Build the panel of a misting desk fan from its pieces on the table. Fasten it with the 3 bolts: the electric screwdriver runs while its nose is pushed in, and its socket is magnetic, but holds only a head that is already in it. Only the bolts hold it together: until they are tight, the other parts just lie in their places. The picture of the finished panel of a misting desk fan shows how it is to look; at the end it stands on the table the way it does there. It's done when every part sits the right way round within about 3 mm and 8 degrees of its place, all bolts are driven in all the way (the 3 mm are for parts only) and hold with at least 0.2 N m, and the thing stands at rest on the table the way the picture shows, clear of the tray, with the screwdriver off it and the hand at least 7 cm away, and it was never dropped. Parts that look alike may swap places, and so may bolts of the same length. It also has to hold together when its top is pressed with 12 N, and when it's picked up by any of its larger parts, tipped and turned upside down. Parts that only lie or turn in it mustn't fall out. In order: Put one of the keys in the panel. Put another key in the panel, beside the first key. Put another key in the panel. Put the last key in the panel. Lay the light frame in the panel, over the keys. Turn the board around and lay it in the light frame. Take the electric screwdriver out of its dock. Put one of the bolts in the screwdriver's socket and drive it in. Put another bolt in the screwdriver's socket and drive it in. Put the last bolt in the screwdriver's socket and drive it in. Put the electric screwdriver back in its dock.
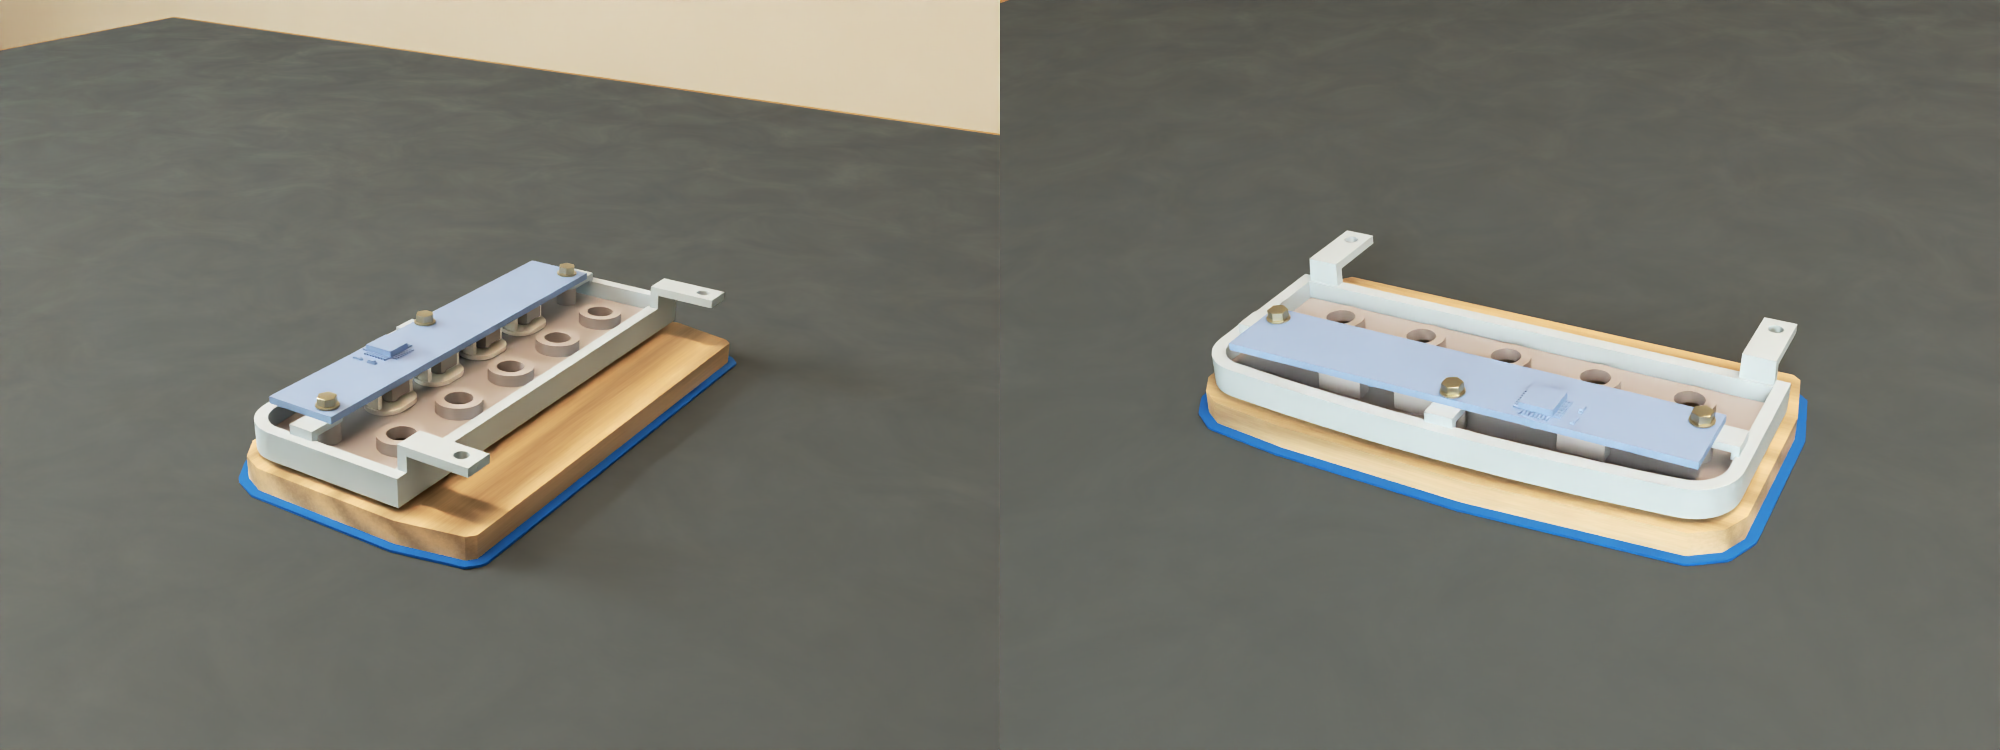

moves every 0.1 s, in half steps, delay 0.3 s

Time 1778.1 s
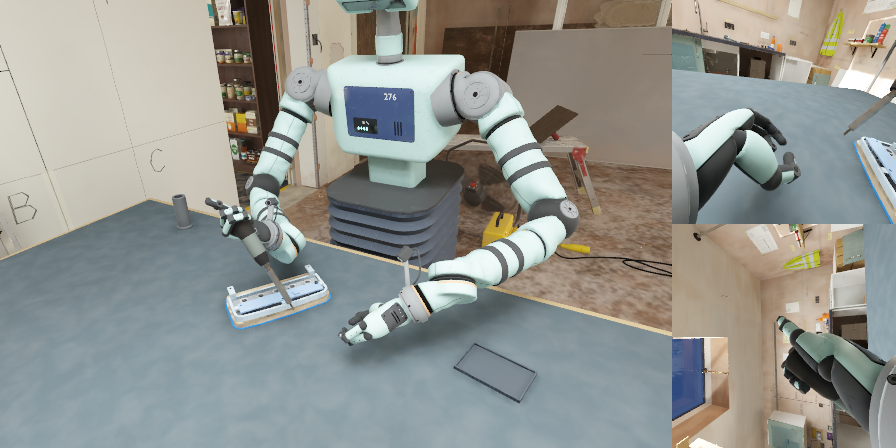C526 R451568414519417447411507455000t561577565i518531572m504522560e444598514 L498619392428554543552501586006t515474590i515447592m506463562e603589434

R490498503520522516500
R490498501518522516500
R490498499518522516500
R492498499519522514500
R492498499519524514500
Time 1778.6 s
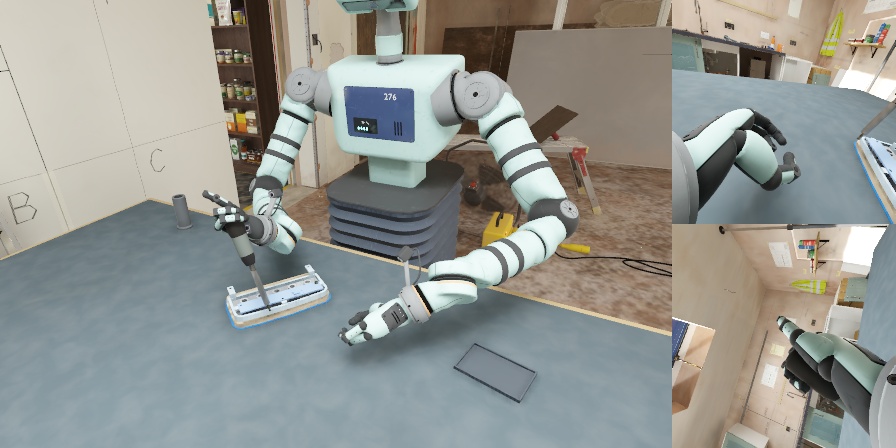C526 R448569414518433428403500475000t560577566i518531572m504522560e446601519 L498619392428554543552501586006t515474590i515447592m506463562e603589434

R490498501516524516500
R490498501516524516500
R490498501514522516500e507500493
R492498499511518513500e495494491
R494498501507512507500e493492491
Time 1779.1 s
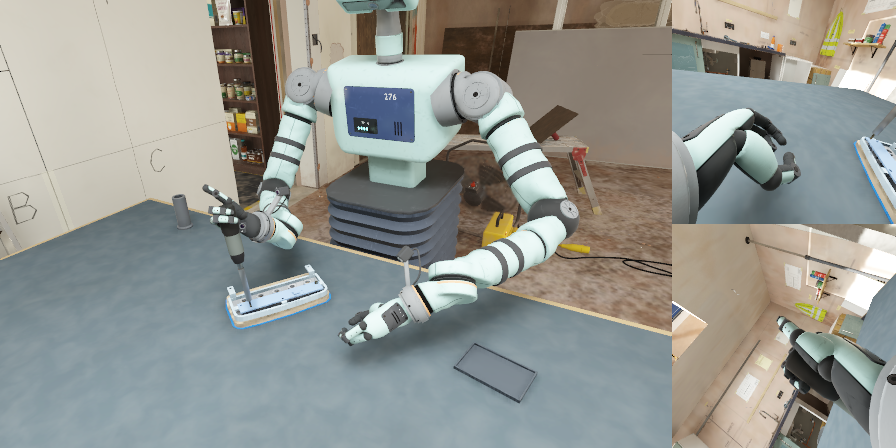C526 R445570413509449414401487497000t560577566i518531572m504522560e451604520 L498619392428554543551501586006t515474590i515447592m506463562e603589434

R498498502506508505500
hold
hold
hold
hold
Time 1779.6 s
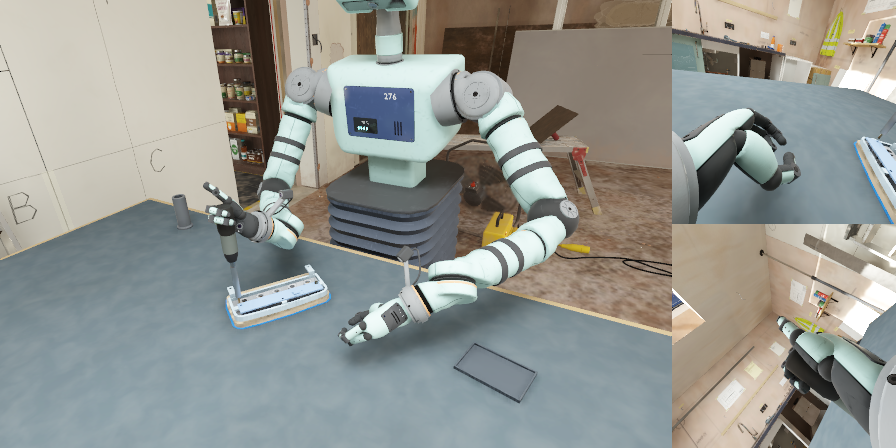C526 R443571412502457410403478508000t560577566i518531572m504522560e451603519 L498619392428554543551501586006t515474590i515447592m506463562e603589434

hold
hold
hold
hold
hold
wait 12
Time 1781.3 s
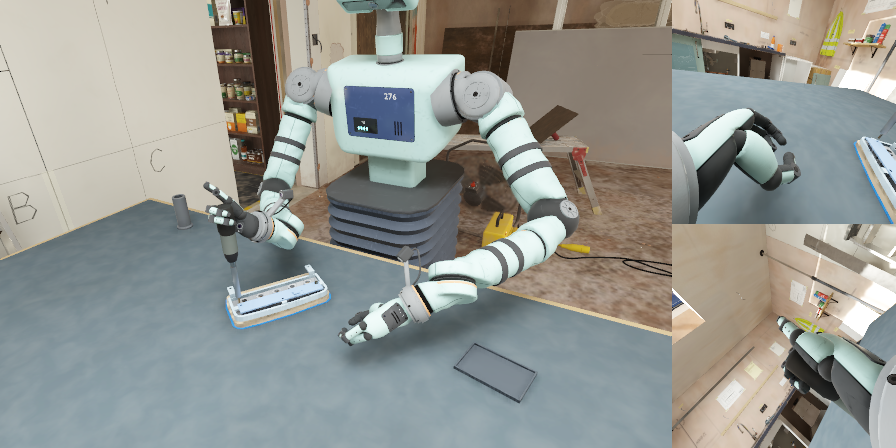C526 R444571412502457410403478508000t560577566i518531572m504522560e451603519 L498619392428554543551501586006t515474590i515447592m506463562e603589434

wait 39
R502498504
R502502504
R502502504
R502502504
R502504504
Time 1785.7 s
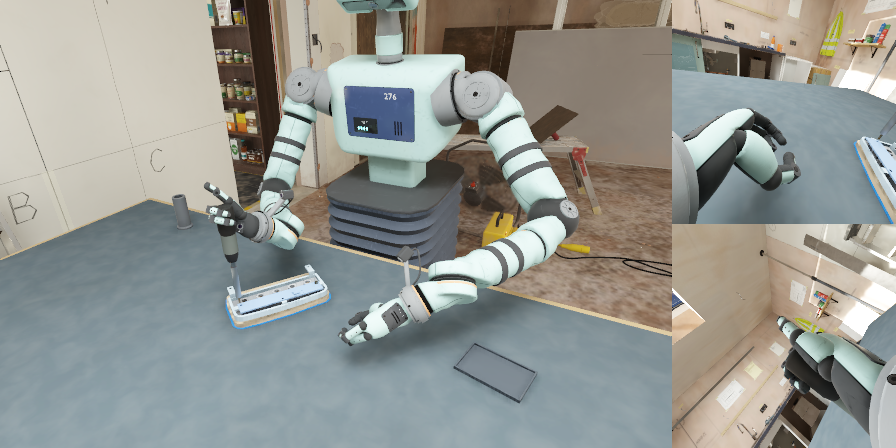C526 R444571412502457410403478508000t560577566i518531572m504522560e451604519 L498619392428554543551501586006t515474590i515447592m506463562e603589434

hold
R500500502
hold
hold
hold
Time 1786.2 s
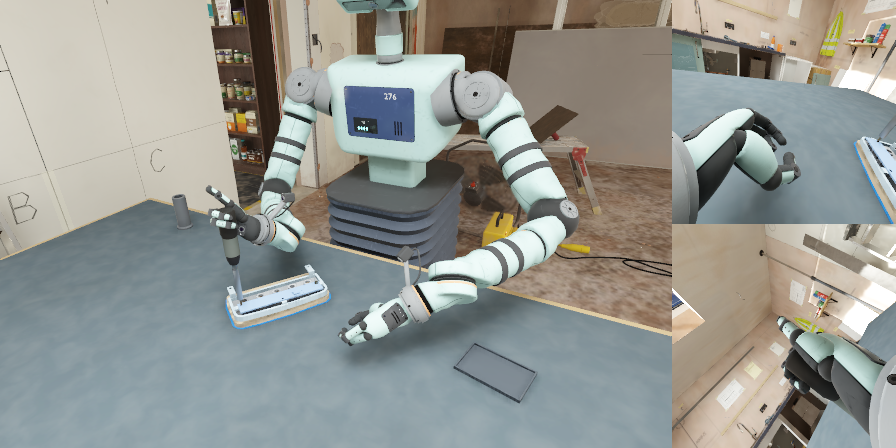C526 R444573413502457410403478508000t560577566i518531572m504522560e452604519 L498619392428554543551501586006t515474590i515447592m506463562e603589434

hold
hold
hold
hold
hold
hold
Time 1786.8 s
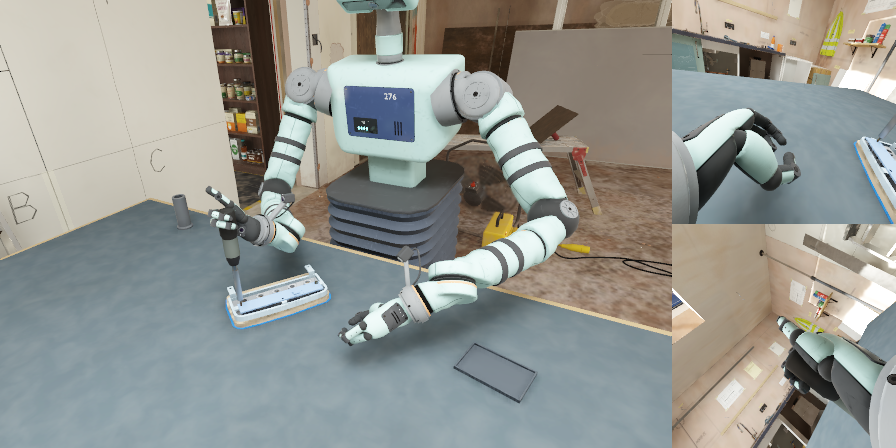C526 R444573412502457410403478508000t560577566i518531572m504522560e452604519 L498619392428554543551501586006t515474590i515447592m506463562e603589434

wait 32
R500498502
R500502502
R500502502
R500502502
R500502502
R500502504
R500502504
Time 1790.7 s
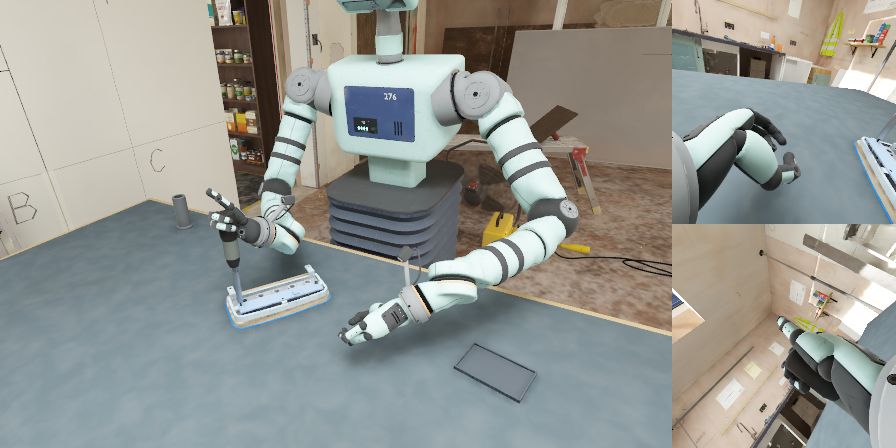C526 R444575412502457410403478508000t560577566i518531572m504522560e452604519 L498619392428554543551501586006t515474590i515447592m506463562e603589434

R500502502
R500504502
R500504502
R500504502
hold
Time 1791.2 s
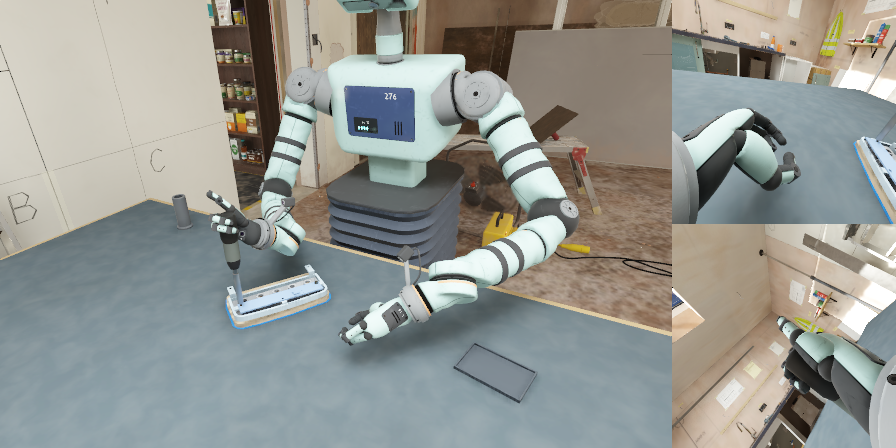C526 R444576412502457410403478508000t561577566i518531572m504522560e452604519 L498619392428554543551501586006t515474590i515447592m506463562e603589434

R498504504
R498504504
hold
R500504504
hold
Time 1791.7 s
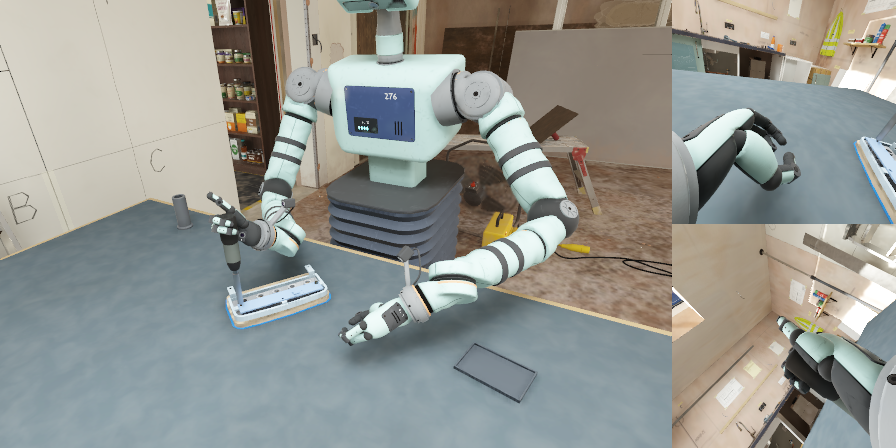C526 R444576412502458409403478508000t561577566i518531572m504522560e452604519 L498619392428554543551501586006t515474590i515447592m506463562e603589434

R500504504
hold
R498504504
R498506504
hold
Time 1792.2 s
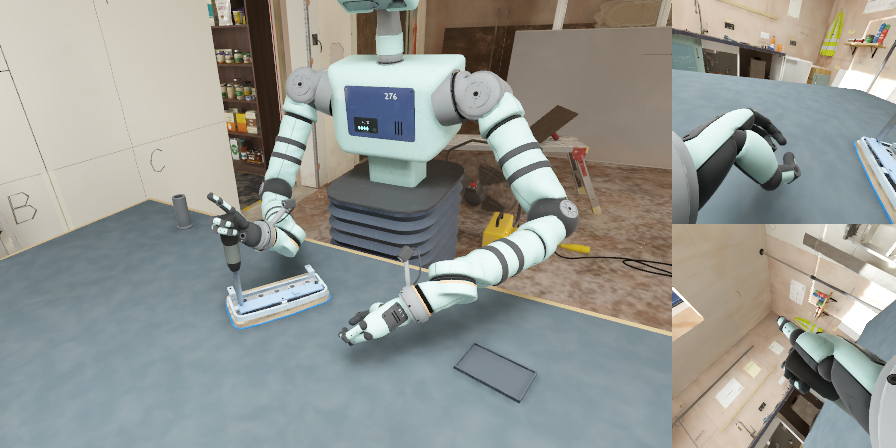C526 R444577412502458409403478508000t561577566i518531572m504522560e452604519 L498619392428554543551501586006t515474590i515447592m506463562e603589434

hold
hold
hold
R500504504
R500506504
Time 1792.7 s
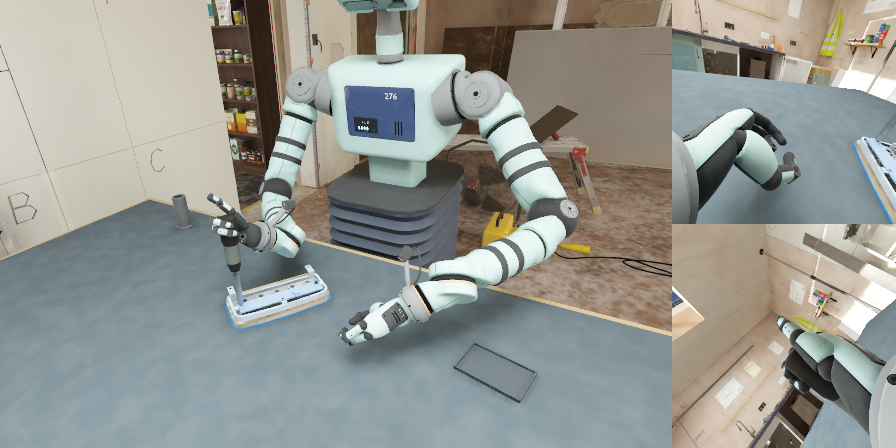C526 R444577412502458409403478508000t561577566i518531572m504522560e452604519 L498619392428554543551501586006t515474590i515447592m506463562e603589434

hold
hold
hold
R498504504
hold
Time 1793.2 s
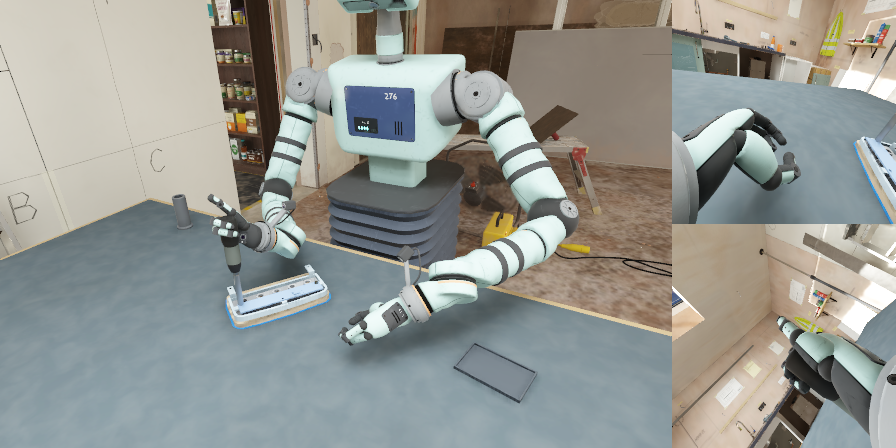C526 R444577412502458409403478508000t561577566i518531572m504522560e452604519 L498619392428554543551501586006t515474590i515447592m506463562e603589434

R498506504
hold
hold
hold
hold
